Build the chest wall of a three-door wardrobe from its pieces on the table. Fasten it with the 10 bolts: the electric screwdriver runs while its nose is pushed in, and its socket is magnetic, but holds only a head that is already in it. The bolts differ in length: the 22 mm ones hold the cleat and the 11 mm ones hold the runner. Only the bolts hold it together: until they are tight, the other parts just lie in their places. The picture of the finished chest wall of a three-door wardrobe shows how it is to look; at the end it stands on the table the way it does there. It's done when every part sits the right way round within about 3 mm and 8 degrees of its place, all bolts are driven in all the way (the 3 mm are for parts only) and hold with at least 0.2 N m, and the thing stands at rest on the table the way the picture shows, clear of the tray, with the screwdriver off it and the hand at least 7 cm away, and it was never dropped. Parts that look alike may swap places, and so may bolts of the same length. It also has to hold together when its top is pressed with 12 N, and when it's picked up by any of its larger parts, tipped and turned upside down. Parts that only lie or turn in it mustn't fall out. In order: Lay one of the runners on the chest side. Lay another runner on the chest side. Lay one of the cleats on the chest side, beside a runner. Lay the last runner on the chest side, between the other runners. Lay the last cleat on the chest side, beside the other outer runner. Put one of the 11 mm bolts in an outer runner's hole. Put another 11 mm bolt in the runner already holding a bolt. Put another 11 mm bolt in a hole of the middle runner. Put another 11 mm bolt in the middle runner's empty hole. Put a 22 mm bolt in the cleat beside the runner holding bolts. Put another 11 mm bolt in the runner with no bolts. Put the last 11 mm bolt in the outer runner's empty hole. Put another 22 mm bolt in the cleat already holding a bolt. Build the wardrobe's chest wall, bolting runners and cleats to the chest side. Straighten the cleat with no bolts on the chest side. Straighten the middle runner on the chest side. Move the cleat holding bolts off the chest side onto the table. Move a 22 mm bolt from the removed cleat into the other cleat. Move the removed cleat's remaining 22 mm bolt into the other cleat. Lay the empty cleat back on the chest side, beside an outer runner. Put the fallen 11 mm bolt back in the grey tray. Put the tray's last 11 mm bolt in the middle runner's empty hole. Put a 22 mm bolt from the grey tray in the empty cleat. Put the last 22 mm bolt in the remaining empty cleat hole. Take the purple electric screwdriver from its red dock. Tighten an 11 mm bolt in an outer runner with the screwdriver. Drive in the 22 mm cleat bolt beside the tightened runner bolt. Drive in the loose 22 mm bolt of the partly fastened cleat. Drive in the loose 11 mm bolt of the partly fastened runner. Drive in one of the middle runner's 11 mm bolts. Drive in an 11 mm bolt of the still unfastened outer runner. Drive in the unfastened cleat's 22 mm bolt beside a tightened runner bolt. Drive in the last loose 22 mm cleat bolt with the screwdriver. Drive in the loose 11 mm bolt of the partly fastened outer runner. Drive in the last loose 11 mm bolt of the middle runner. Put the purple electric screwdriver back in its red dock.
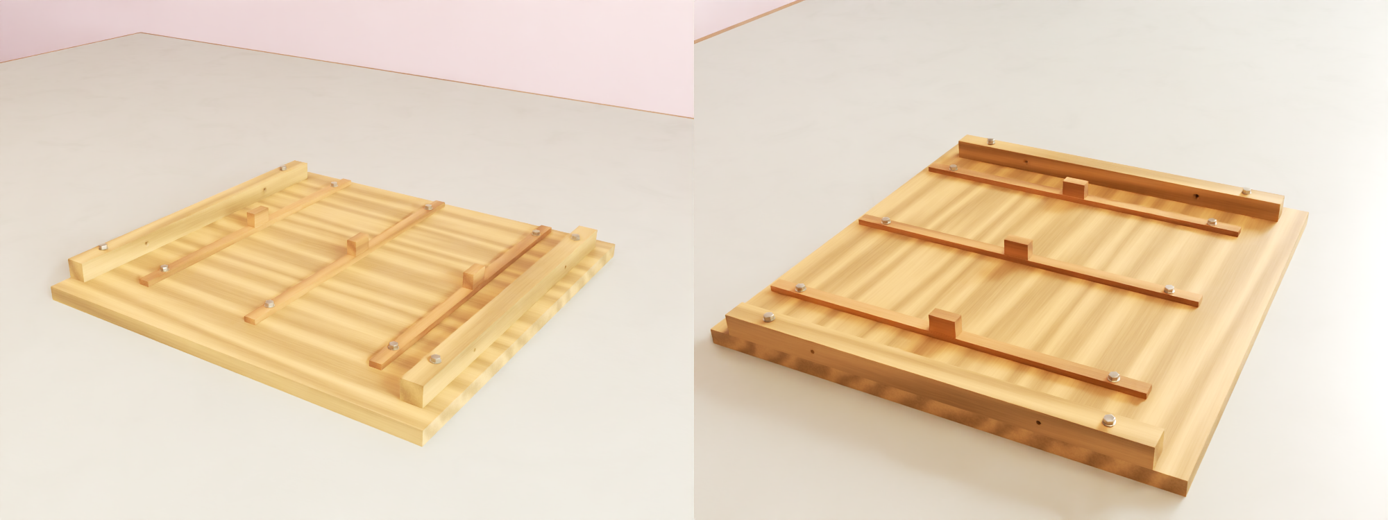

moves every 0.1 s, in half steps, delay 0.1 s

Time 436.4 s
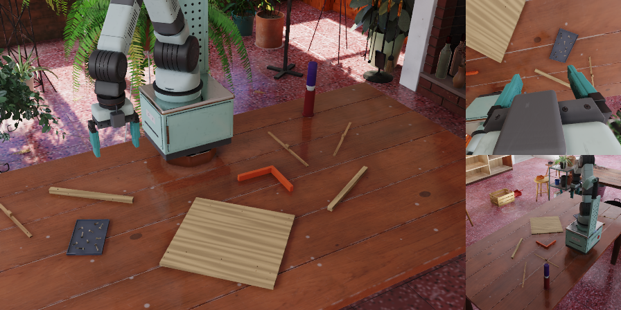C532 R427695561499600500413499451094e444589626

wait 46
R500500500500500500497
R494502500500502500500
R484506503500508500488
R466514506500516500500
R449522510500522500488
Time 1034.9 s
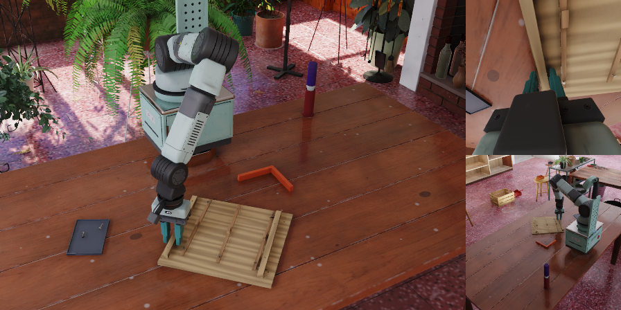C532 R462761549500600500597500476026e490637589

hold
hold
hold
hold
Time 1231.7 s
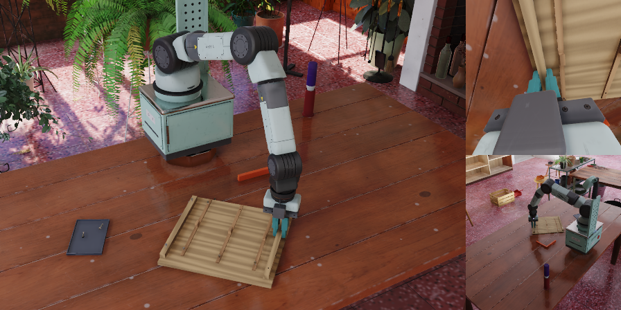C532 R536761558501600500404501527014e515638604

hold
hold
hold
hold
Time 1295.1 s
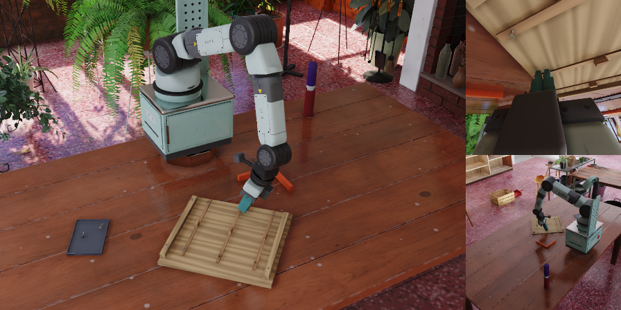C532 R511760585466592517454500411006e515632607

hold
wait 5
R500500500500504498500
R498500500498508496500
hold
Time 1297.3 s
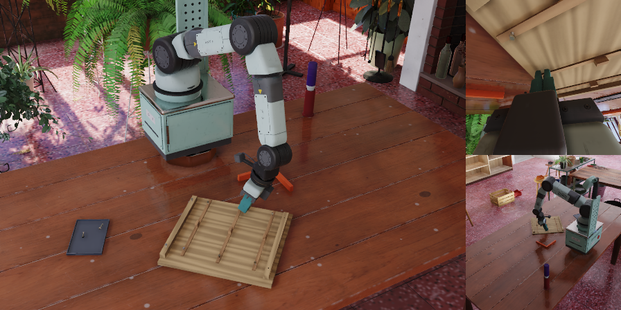C532 R511760585466592518453500412006e514632607

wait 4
R500502502
hold
R500504500
hold
R500502500
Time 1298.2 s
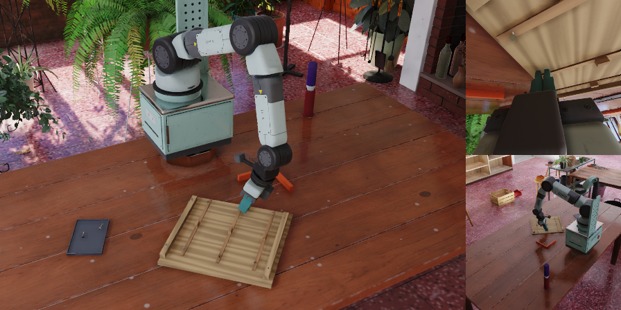C532 R511760585466592518453500412006e515632607

R500502500
hold
hold
hold
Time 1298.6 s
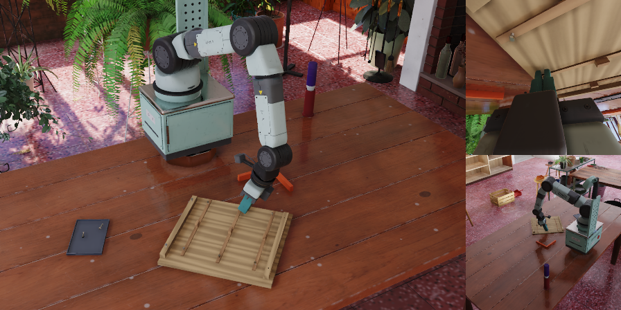C532 R511760585466592518453500412006e515633607

hold
R500504500
hold
hold
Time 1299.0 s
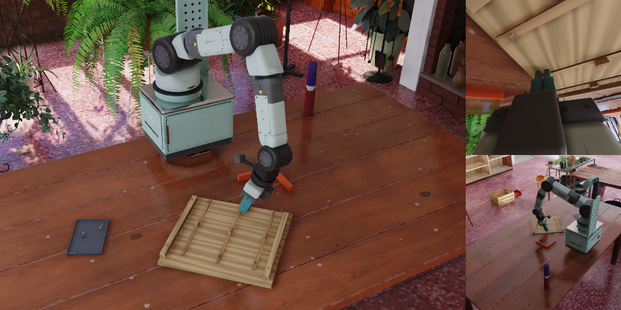C532 R511760585466592518453500412006e515633607

hold
hold
hold
Re489500491
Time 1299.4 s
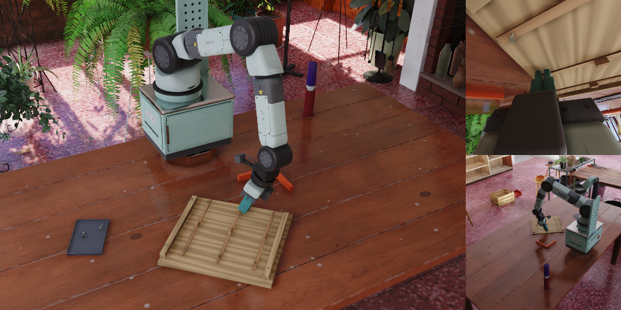C532 R511760585466592518453500412006e515633607

hold
hold
hold
hold
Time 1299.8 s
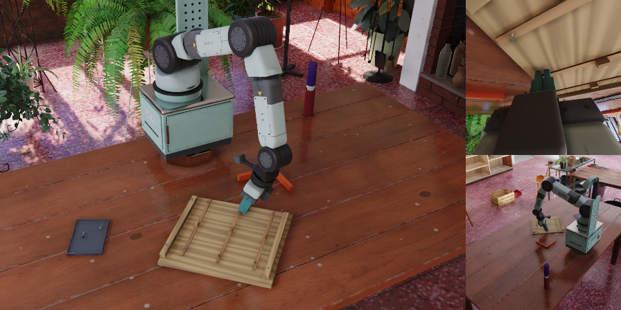C532 R511761585466592518453500412006e514633606

hold
hold
hold
hold
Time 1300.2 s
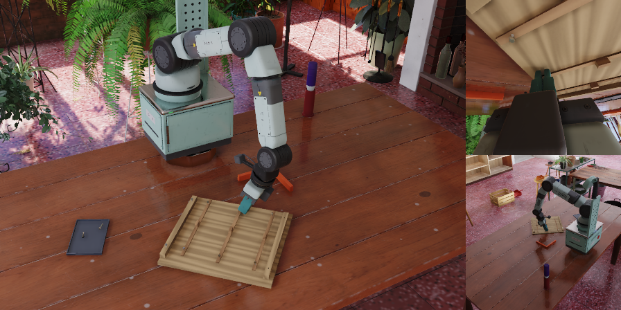C532 R511761585466592518453500412006e514633606

hold
hold
hold
R500498500
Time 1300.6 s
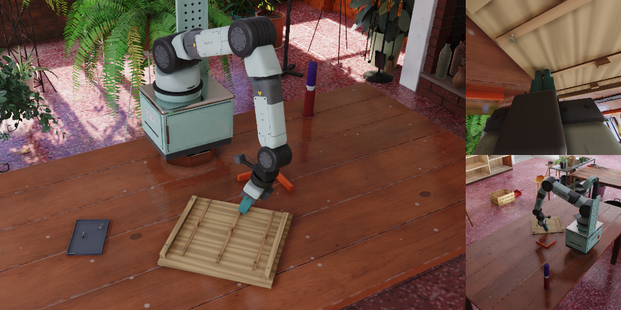C532 R511761585466592518453500412006e514633606

R500496502
R498494502
R498496500500498498500
hold
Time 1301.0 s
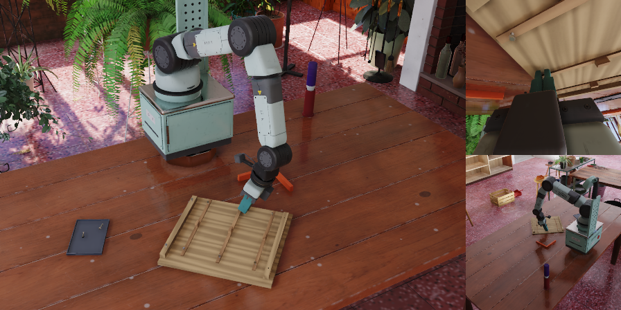C532 R511760585466592517453499412006e513632606

hold
hold
hold
hold
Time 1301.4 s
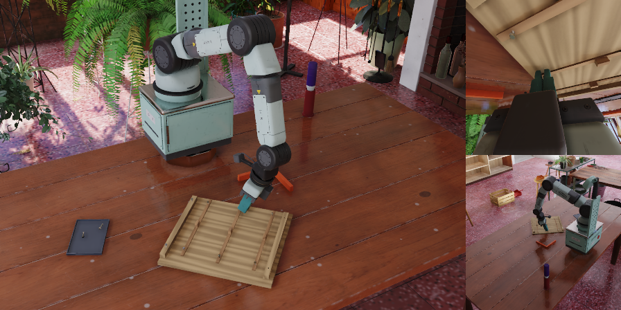C532 R511760585467593517454500411006e513632606

hold
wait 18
R500498500498498498500
R500498500498494496500
R500498500498496496500
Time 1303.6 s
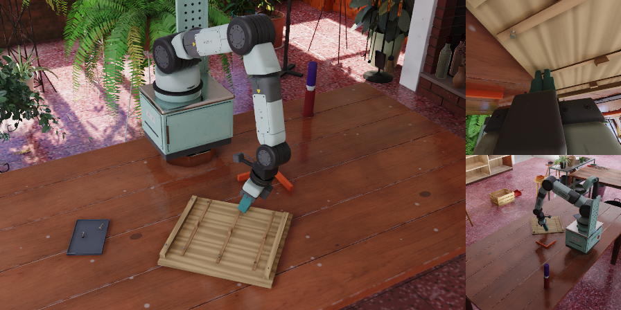C532 R511760585467593516455500411006e513631606

hold
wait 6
R500502500
R500504500
hold
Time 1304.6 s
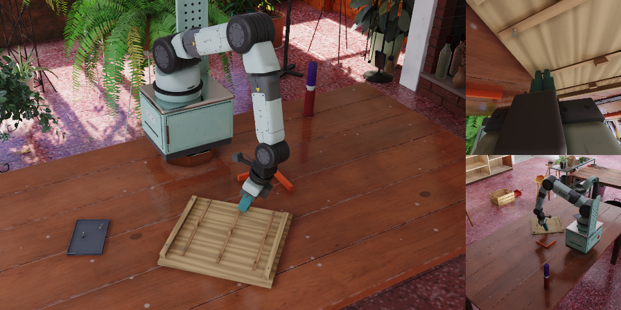C532 R511760585468594515456500410006e513631606

R500502500
R500502500
hold
R500502500
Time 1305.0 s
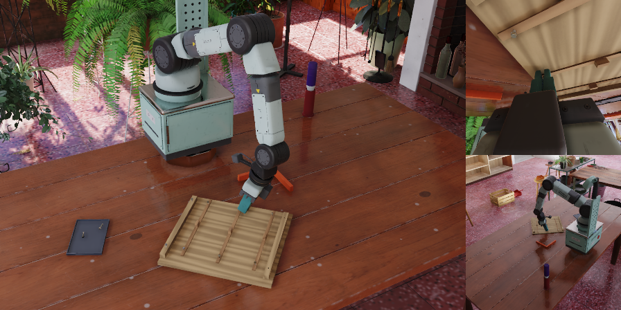C532 R511760585468594515456500410006e513631606

R500504500
hold
R500502500
R500502500
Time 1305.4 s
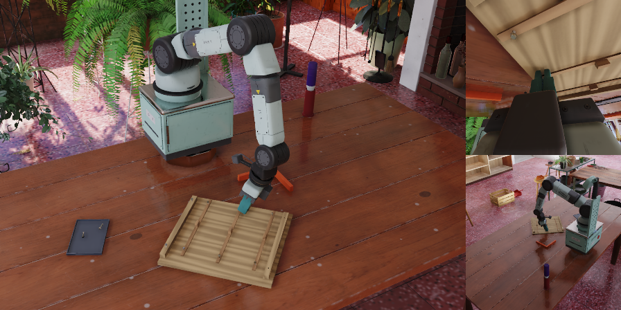C532 R511761585468594515456500410006e513632606

R500504500
hold
hold
hold
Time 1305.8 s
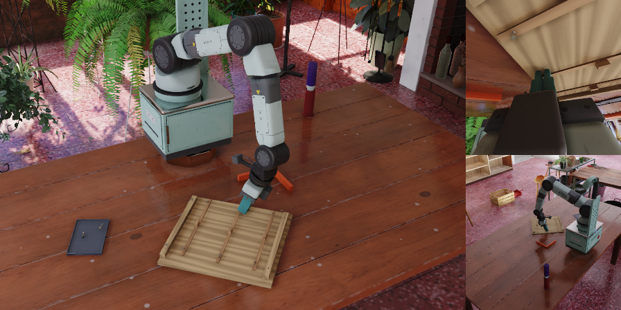C532 R511761585468594515456500410006e513632606

R500504500
hold
hold
Re491500491
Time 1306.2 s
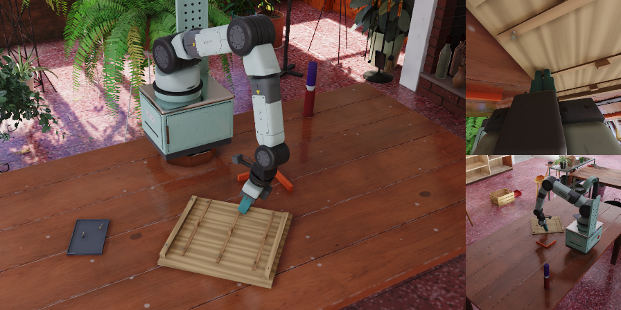C532 R511761585468594515456500410006e513632606

hold
hold
hold
hold
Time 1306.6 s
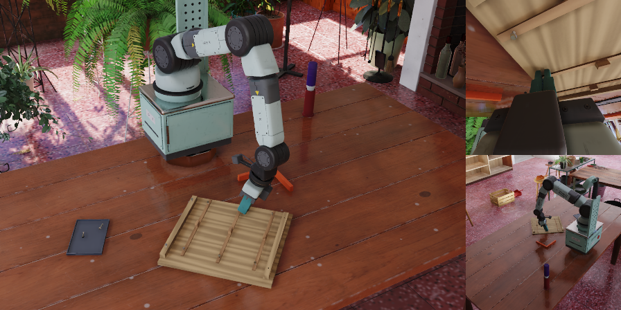C532 R511761585468594515456500410006e512632605

hold
hold
hold
hold
